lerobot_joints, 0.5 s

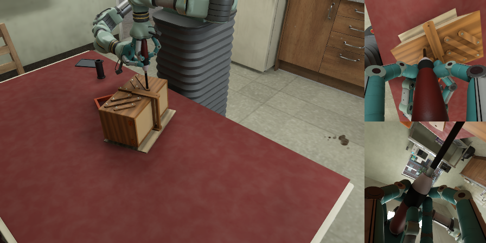R joints 60 19 -70 86 -58 46 5, 487 153 299, -14 99 -10, -99 -14 0, 25, tips 0 -36 147, 11 8 142, -8 9 141. L joints 100 34 -89 102 -122 117 57, 499 156 316, 3 3 -100, 88 47 4, 26, tips 0 22 131, 18 -10 131, -18 -9 131. Torso joints 409. Base. Camera 1199 1000 835, -58 -54 -61, -67 74 -1
{"right_j1.pos": 60.5, "right_j2.pos": 18.9, "right_j3.pos": -69.8, "right_j4.pos": 85.7, "right_j5.pos": -58.2, "right_j6.pos": 46.3, "right_j7.pos": 5.4, "right_grip.pos": 18, "right_thumb_x.pos": 0.0, "right_thumb_y.pos": -36.5, "right_thumb_z.pos": 146.8, "right_index_x.pos": 10.5, "right_index_y.pos": 8.0, "right_index_z.pos": 141.8, "right_middle_x.pos": -7.9, "right_middle_y.pos": 9.4, "right_middle_z.pos": 141.0, "left_j1.pos": 99.9, "left_j2.pos": 33.8, "left_j3.pos": -89.3, "left_j4.pos": 101.7, "left_j5.pos": -122.4, "left_j6.pos": 116.8, "left_j7.pos": 57.0, "left_grip.pos": 18, "left_thumb_x.pos": 0.0, "left_thumb_y.pos": 22.3, "left_thumb_z.pos": 131.3, "left_index_x.pos": 17.6, "left_index_y.pos": -10.2, "left_index_z.pos": 131.3, "left_middle_x.pos": -18.2, "left_middle_y.pos": -9.1, "left_middle_z.pos": 131.3, "t1.pos": 409.0, "forward.pos": 0.0, "left.pos": 0.0, "turn_left.pos": 0.0}

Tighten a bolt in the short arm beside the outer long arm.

{"right_j1.pos": 60.7, "right_j2.pos": 18.9, "right_j3.pos": -69.9, "right_j4.pos": 85.9, "right_j5.pos": -58.3, "right_j6.pos": 46.0, "right_j7.pos": 5.9, "right_grip.pos": 54, "right_thumb_x.pos": 0.0, "right_thumb_y.pos": -52.5, "right_thumb_z.pos": 146.4, "right_index_x.pos": 41.8, "right_index_y.pos": 23.7, "right_index_z.pos": 145.6, "right_middle_x.pos": -41.6, "right_middle_y.pos": 23.8, "right_middle_z.pos": 144.9, "left_j1.pos": 99.9, "left_j2.pos": 33.9, "left_j3.pos": -89.3, "left_j4.pos": 101.8, "left_j5.pos": -122.3, "left_j6.pos": 116.8, "left_j7.pos": 57.0, "left_grip.pos": 8, "left_thumb_x.pos": 1.0, "left_thumb_y.pos": 7.2, "left_thumb_z.pos": 120.4, "left_index_x.pos": 0.2, "left_index_y.pos": 4.4, "left_index_z.pos": 117.3, "left_middle_x.pos": -1.1, "left_middle_y.pos": -2.5, "left_middle_z.pos": 120.3, "t1.pos": 409.0, "forward.pos": 0.0, "left.pos": 0.1, "turn_left.pos": 0.0}
